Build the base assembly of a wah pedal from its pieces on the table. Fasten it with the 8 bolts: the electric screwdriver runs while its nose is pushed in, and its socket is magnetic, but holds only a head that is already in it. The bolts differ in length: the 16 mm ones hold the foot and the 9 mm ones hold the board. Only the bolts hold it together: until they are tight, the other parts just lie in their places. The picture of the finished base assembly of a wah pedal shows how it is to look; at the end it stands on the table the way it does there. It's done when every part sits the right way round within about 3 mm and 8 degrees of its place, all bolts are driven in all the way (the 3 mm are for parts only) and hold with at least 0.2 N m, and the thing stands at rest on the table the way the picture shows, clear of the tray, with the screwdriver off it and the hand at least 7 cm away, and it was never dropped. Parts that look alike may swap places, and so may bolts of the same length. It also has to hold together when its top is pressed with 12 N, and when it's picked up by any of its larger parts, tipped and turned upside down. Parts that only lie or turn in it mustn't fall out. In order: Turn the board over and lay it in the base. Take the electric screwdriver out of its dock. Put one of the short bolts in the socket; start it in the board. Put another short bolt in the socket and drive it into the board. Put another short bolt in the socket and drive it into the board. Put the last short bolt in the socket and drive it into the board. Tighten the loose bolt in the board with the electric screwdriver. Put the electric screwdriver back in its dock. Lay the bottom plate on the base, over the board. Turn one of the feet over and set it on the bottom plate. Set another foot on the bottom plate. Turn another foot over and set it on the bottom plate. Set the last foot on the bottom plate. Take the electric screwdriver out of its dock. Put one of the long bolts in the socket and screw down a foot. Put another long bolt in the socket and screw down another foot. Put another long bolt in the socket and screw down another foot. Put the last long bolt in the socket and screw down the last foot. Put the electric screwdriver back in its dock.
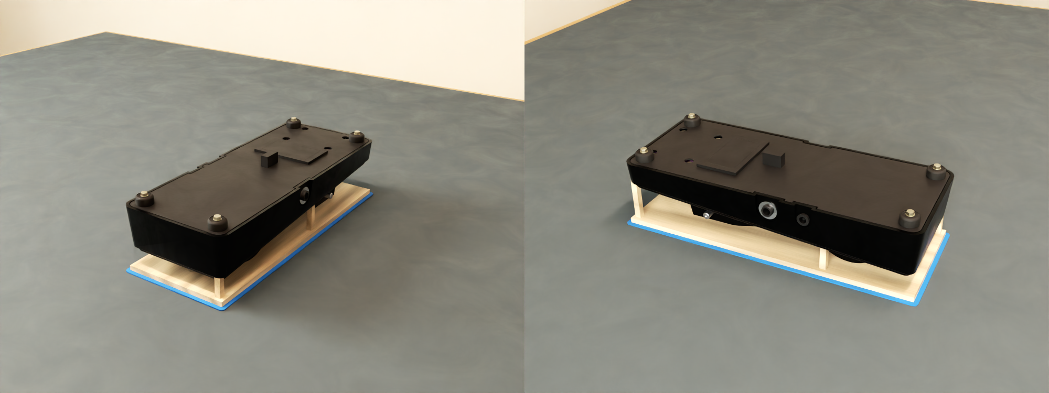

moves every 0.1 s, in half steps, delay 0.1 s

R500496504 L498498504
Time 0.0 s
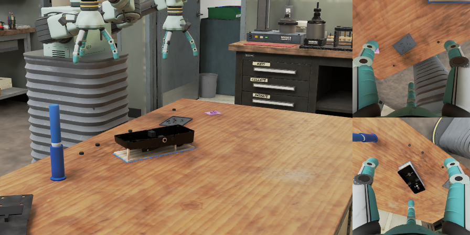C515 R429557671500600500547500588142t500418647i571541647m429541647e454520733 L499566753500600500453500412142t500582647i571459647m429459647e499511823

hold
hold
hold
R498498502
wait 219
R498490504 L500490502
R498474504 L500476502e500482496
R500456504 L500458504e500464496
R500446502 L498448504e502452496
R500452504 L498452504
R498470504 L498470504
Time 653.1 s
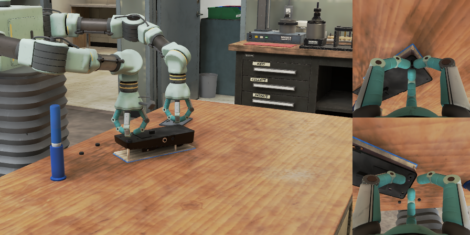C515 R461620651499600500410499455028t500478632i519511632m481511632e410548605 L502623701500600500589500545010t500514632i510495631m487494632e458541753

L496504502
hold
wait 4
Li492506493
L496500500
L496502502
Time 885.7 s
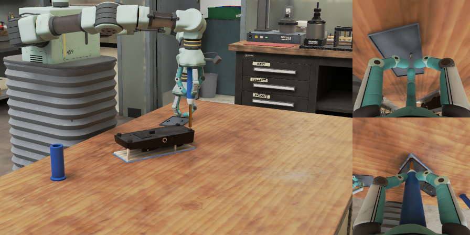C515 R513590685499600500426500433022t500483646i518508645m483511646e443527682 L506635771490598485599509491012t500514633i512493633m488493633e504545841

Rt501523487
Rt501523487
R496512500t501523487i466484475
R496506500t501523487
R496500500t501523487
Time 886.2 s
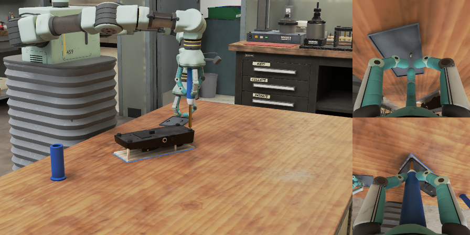C515 R514590684499600501426500433022t500483646i518508645m483511646e443527682 L506635771490598485599509491012t500514633i512493633m488493633e504545841

R494494499t501523487i467484476
R494492499t501523487
R492494499t501523487i466484475
R494496499t501523487
Rt501523487
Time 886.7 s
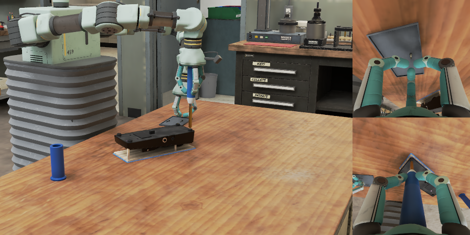C515 R514589684499600501426499433022t500483646i518508645m483511646e443526682 L506635770490598485599509491012t500514633i512493633m488493633e504545841

Rt501523487
Rt501523487
Rt501523487
Rt501523487
Rt501523487
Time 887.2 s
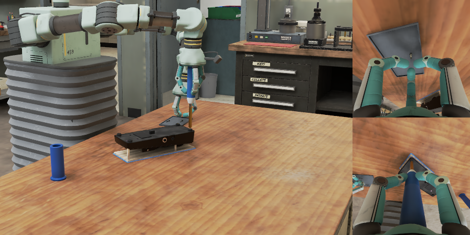C515 R514589684499600501426499433022t500483646i518508645m483511646e443526682 L506635771490598485599509491012t500514633i512493633m488493633e504545841

Rt501523487
Rt501523487
Rt501523487
Rt501523487
Rt501523487
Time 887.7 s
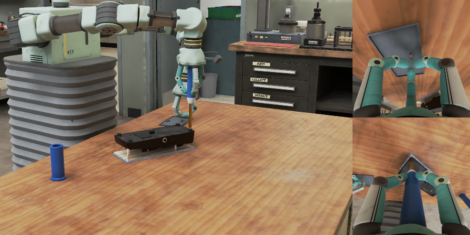C515 R514589684499600501426499433022t500483646i518508645m483511646e443526682 L506635771490598485599509491012t500514633i512493633m488493633e504545841

Rt501523487
Rt501523487
Rt501523487
Rt501523487
Rt501523487
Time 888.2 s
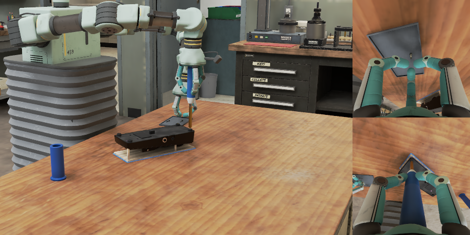C515 R514589684499600501426499433022t500483646i518508645m483511646e443526682 L506635771490598485599509491012t500514633i512493633m488493633e504545841

Rt501523487
Rt501523487
Rt501523487
Rt501523487
Rt501523487
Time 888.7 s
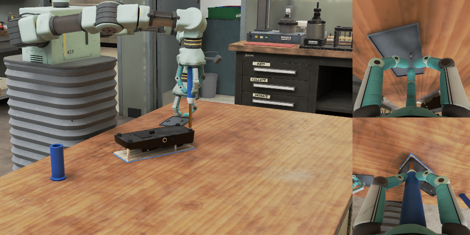C515 R514589684499600501426499433022t500483646i518508645m483511646e443526682 L506635771490598485599509491012t500514633i512493633m488493633e504545841

Rt501523487
Rt501523487
Rt501523487
Rt501523487
Rt501523487
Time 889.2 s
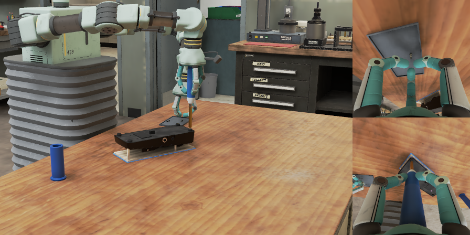C515 R514589684499600501426499433022t500483646i518508645m483511646e443526682 L506635771490598485599509491012t500514633i512493633m488493633e504545841

Rt501523487
Rt501523487
Rt501523487
Rt501523487
Rt501523487
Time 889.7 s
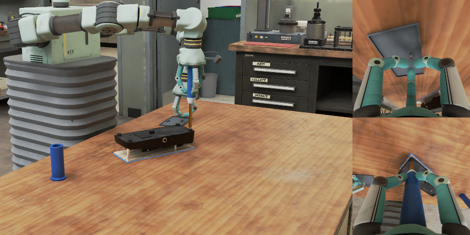C515 R514589684499600501426499433022t500483646i518508645m483511646e443526682 L506635771490598485599509491012t500514633i512493633m488493633e504545841

Rt501523487
Rt501523487
Rt501523487
Rt501523487
Rt501523487
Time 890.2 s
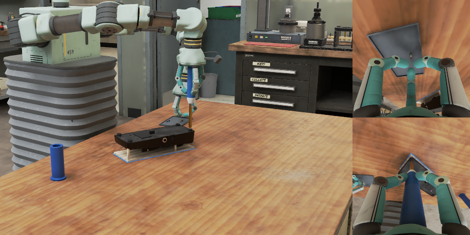C515 R514589684499600501426499433022t500483646i518508645m483511646e443526682 L506635771490598485599509491012t500514633i512493633m488493633e504545841

Rt501523487
Rt501523487
Rt501523487
Rt501523487
Rt501523487
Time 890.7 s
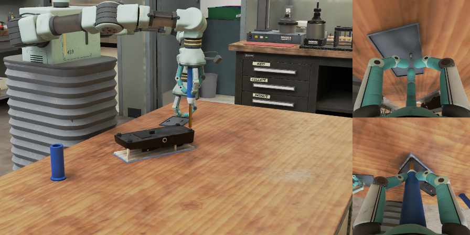C515 R514589684499600501426499433022t500483646i518508645m483511646e443526682 L506635771490598485599509491012t500514633i512493633m488493633e504545841

Rt501523487
Rt501523487
Rt501523487
Rt501523487
Rt501523487
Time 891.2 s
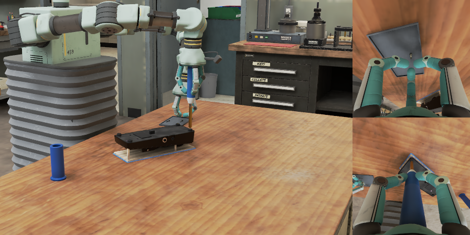C515 R514589684499600501426499433022t500483646i518508645m483511646e443526682 L506635771490598485599509491012t500514633i512493633m488493633e504545841

Rt501523487
Rt501523487
Rt501523487
Rt501523487
R492506499t501523487
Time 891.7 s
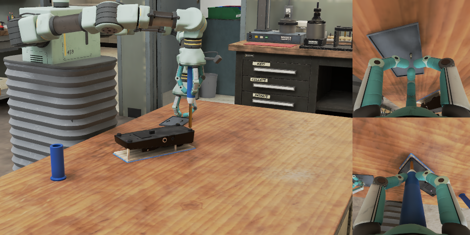C515 R514589684499600501426499433022t500483646i518508645m483511646e443526682 L506635771490598485599509491012t500514633i512493633m488493633e504545841

R492520499t501523487
R492532499t501523487
R492542497t501523487i467484476m533483476
R492544497t500525485i468484478m532480476
R494546496
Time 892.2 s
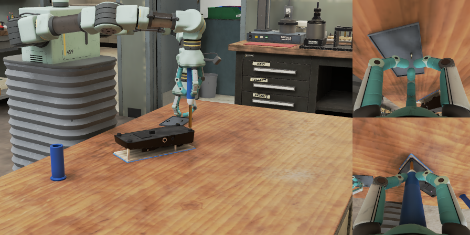C515 R513590684500600500426500433022t500483646i518508645m483511646e443527681 L506635771490598485599509491012t500514633i512493633m488493633e504545841

R494546496
hold
R494546496
hold
hold
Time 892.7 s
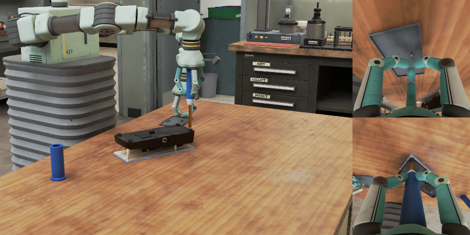C515 R513590684500600501426501433022t500483645i518508645m483511646e443527681 L506635771490598485599509491012t500514633i512493633m488493633e504545841

R494544498
hold
hold
hold
R494544498
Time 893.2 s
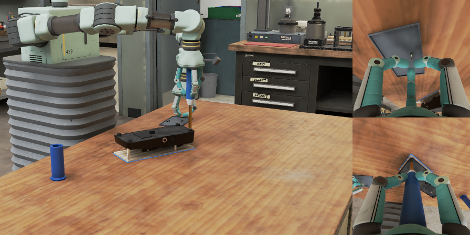C515 R513590684500600501426501433022t500483645i518508645m483511646e443527681 L506635771490598485599509491012t500514633i512493633m488493633e504545841

hold
hold
hold
R494544498
hold
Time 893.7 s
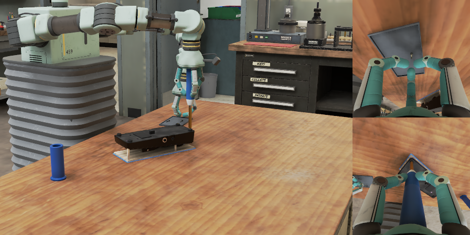C515 R513591684500600501426501433022t500483645i518508645m483511646e443527681 L506635771490598485599509491012t500514633i512493633m488493633e504545841

R494544498
hold
hold
R494544498
hold
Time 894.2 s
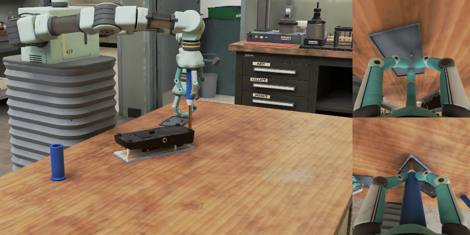C515 R513591684500600501426501433022t500483645i518508645m483511646e443527681 L506635771490598485599509491012t500514633i512493633m488493633e504545841

R494544498
hold
R494544498
hold
R494544498
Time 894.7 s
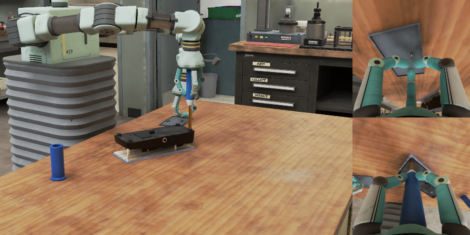C515 R513591684500600501426501433022t500483645i518508645m483511646e443528681 L506635771490598485599509491012t500514633i512493633m488493633e504545841

hold
R494544498
hold
R494546498
hold
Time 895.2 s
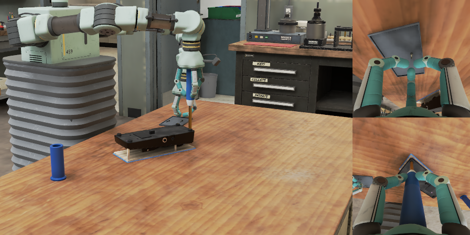C515 R513591684500600501426501433022t500483645i518508645m483511646e443528681 L506635771490598485599509491012t500514633i512493633m488493633e504545841

R494544498
hold
hold
R494544498
hold
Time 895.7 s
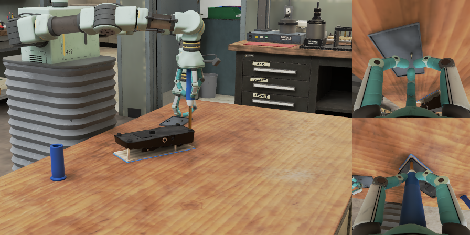C515 R513591684500600501426501433022t500483645i518508645m483511646e443528681 L506635771490598485599509491012t500514633i512493633m488493633e504545841

R494544498
hold
R494546498
hold
R494544498
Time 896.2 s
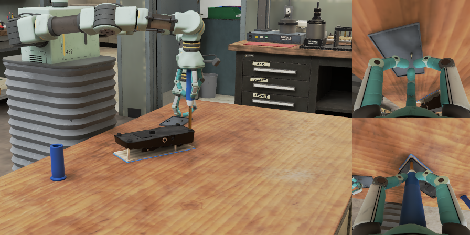C515 R513591684500600501426501433022t500483645i518508645m483511646e443528681 L506635771490598485599509491012t500514633i512493633m488493633e504545841

hold
hold
hold
hold
hold
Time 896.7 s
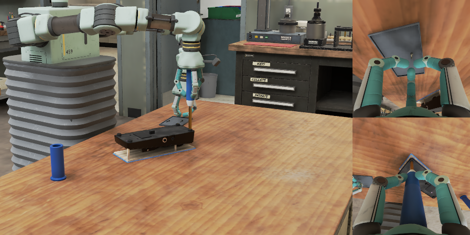C515 R513591684500600501426500433022t500483645i519507645m484512646e443528681 L506635771490598485599509491012t500514633i512493633m488493633e504545841

hold
hold
hold
hold
hold
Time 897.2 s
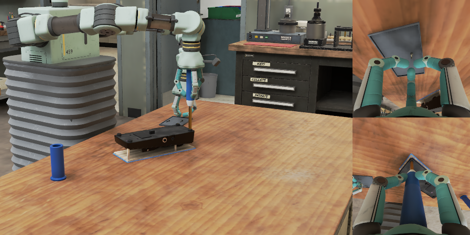C515 R513591684500600501426500433022t500483645i519507645m484512646e443528681 L506635771490598485599509491012t500514633i512493633m488493633e504545841

hold
hold
hold
hold
hold
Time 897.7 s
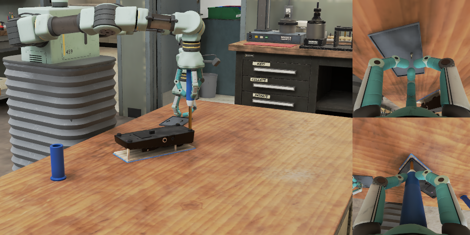C515 R513591684500600501426501433022t500483645i519507645m484512646e443528681 L506635771490598485599509491012t500514633i512493633m488493633e504545841

R496538496
R496526498
R496514498
R498502500
R498494500
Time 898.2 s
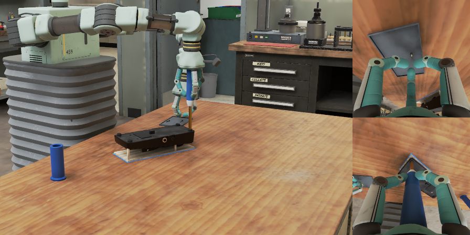C515 R513591684499600501426500433022t500483645i519507645m484512646e443528681 L506635771490598485599509491012t500514633i512493633m488493633e504545841

R496486502
R494480501i467485477
R494474501
R494464499
R494454499m531480476
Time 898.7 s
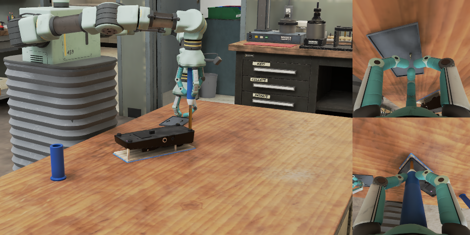C515 R514589684498600501426499433023t500483646i519507646m484512646e443525682 L506635770490598485599509491012t500514633i512493633m488493633e504545841

R492464501
Ri467484477
hold
hold
hold
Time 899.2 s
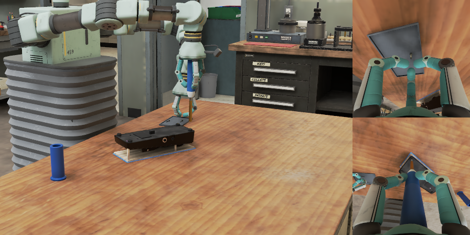C515 R514583684499600500426499433023t500483646i519507646m484512646e443523683 L506635771490598485599509491012t500514633i512493633m488493633e504545841

hold
hold
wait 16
Rm532481476
hold
hold
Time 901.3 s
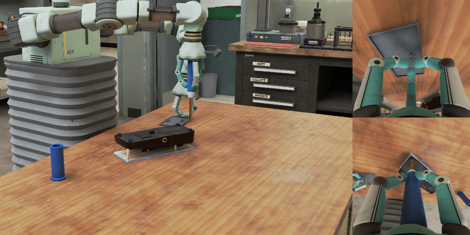C515 R514583684499600500426499433023t500483646i519507646m484512646e443523683 L506635770490598485599509491012t500514633i512493633m488493633e504545841

Rm531480476
hold
hold
hold
hold
hold
hold
hold
hold
hold
hold
hold
hold
hold
hold
hold
hold
hold
hold
hold
hold
Ri467484476
hold
hold
hold
hold
hold
hold
hold
hold
Rt500524486
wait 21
L496498500
L496502500
L496508500
L496512500
L496512500
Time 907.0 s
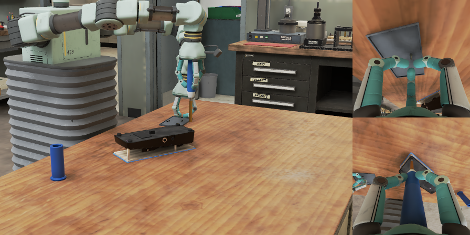C515 R514583684499600500426499433023t500483646i519507646m484512646e443523683 L506637770490598485599509491012t500514633i512493633m488493633e504546841

L496510500
L496510500500502498500
L496510500
L496508500
L498506500
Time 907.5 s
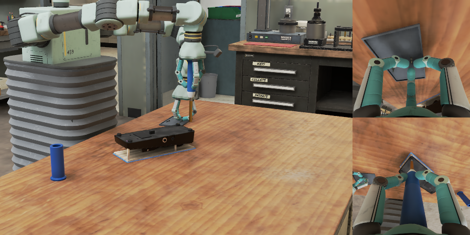C515 R514583684499600500426499433023t500483646i519507646m484512646e443523683 L506640771490598485599508490012t500514633i512493633m488493633e504547840

L498504500
L498504500
L496504500
L496506500
L498496500
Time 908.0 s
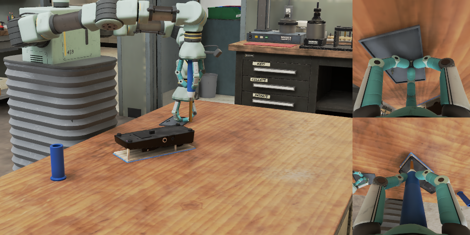C515 R514583684499600500426499433023t500483646i519507646m484512646e443523683 L506641770491598485599508490011t500513632i512493633m488493633e504548840

hold
hold
L496498500
hold
hold
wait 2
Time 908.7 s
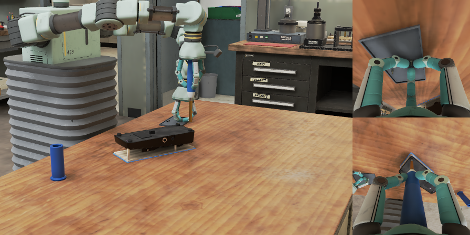C515 R514583684499600500426499433023t500483646i519507646m484512646e443523683 L506641770490598485599508490012t500514633i512493633m488493633e504548840

Lt500495500i496502500m504502500
hold
Lt500495500i495502500m504503500
Lt500495500i495503500m504503500
Lt500495500i495503500m504503500
Lt500498500i498501500m503501500
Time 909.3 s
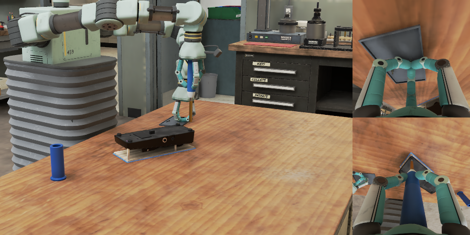C515 R514583684499600500426499433023t500483646i519507646m484512646e443523683 L506641770490598485599508490000t500507634i507496634m492496634e504548840

Lt500494494i491506491m509505492
Lt500488488i484510482m517509483
Lt500484485i479513477m521512477
L498494500t500486488i483511482m518510482
L496488500t500488491i485510486m516509486
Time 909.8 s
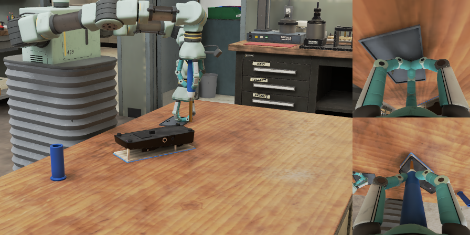C515 R514583684499600500426499433023t500483646i519507646m484512646e443523683 L506641770490598485599508490000t500507633i506495633m493496633e504548840

L496482500t500491493i488508489m513507489
Ri467483476 L496476500t500493496i492507493m509505493
L498472500t500496497i495505496m506503496
L498470500i496504496m505502496
L496478500t500496497
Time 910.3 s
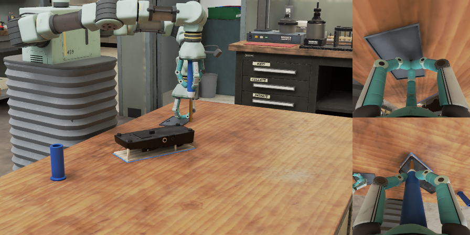C515 R514583684499600500426499433023t500483646i520507646m484512646e443523683 L506637771490598485599508490000t500507633i506496633m493496633e504546841

hold
hold
L498496500i496505496
hold
hold
Ri466484476
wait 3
R492490501500504500500 L496492498500502500500
R488482505502508500500 L496488496498506500500
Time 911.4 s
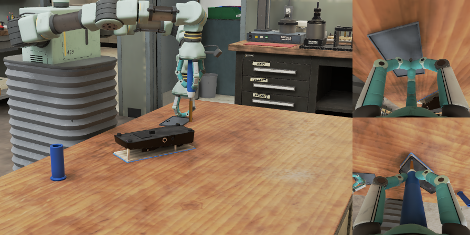C515 R514583684499600500425499433023t500483646i519507646m484512646e443523683 L506635770490598485599508490000t500507633i506495633m493496633e504545841

R479476510504520498500 L493482487492516497500
R469474515506532499500 L490480481486528497500
R456476522508550499500 L484478471478544494500
R448476528512562499500 L481478462471558490500
R443482533514572501500 L480480456465568485500
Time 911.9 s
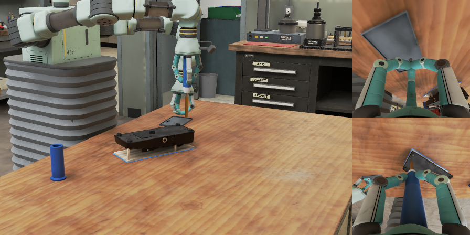C515 R508579688500600505411502455023t500483646i519507646m484512646e437517674 L504632766489597477594503467000t500507633i506495633m493496633e503545843

R441484535516578501500 L478482454463570483500
R439486537516580505500 L478484452461572481500e500506500
R439486537516580505500 L478486454462570477500i496506496
R439486537517580509500 L478486454460570473500
R439486535517580509500 L478484452458568470500
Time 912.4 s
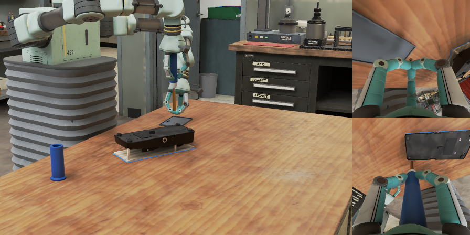C515 R496577696503599515401502512023t500483646i519507646m484512646e428515661 L500629755486589457563475426000t500507633i506496633m493496633e503546844

R441486535519578512500 L478484452458566468500
R443490533517574511500 L478486452459564464500
R451494530515566511500 L478484452459562460500e503514490
R460498525513554511500 L478484452457560458500
R470502520509538509500 L478484452457558456500
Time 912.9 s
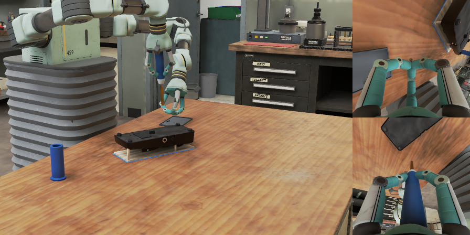C515 R485576704506597524421490560023t500483646i519507646m484512646e421516653 L496625744483578439513441421000t500507633i506496633m493496633e503549843

R481504512507524507500 L478486452456556454500
R489504507 L478486452456554452500
L476486452456552450500
L476486450456548448500
L476486450457546444500
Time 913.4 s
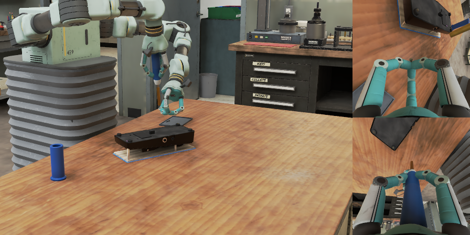C515 R483577705506596526428486568023t500483646i519507646m484512646e420518652 L491622733480562424460424449000t500507633i506496633m493496633e503555841

L478484450455542442500
L476484450455540442500
L476486450457536442500
L476488452460532447500
L478492454468524453500i497506496
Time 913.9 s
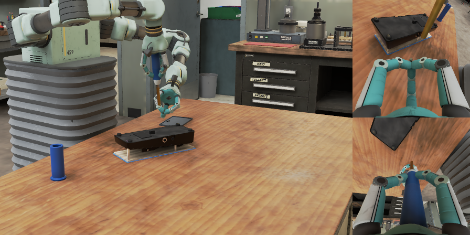C515 R483577705506596526428486568023t500483646i519507646m484512646e420518651 L487619722478544413421440489000t500507633i506496633m493496633e501567839

L481496460475516466500
L485498469484510477500
L488500477
hold
L495498494
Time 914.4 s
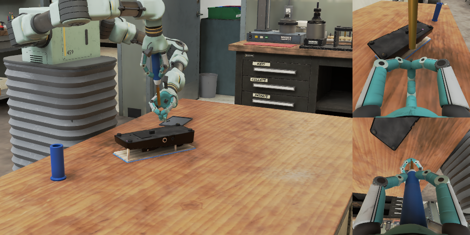C515 R483577705506596526428486568023t500483646i519507646m484512646e420518652 L485620716478537410412453503000t500507633i506496633m493496633e500574835

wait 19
Ri466485475
hold
hold
hold
hold
hold
hold
R496498500
R498510498
R498524498
R500530498
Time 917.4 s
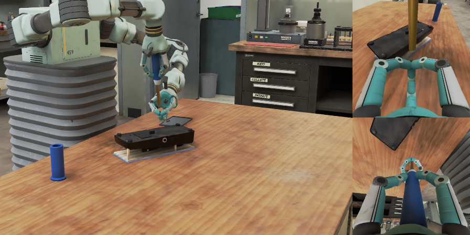C515 R483578705506596526428486568023t500483646i519507646m484512646e420519651 L485620716478537410412453502000t500507633i506496633m493496633e500574835

R498524502
hold
hold
hold
hold
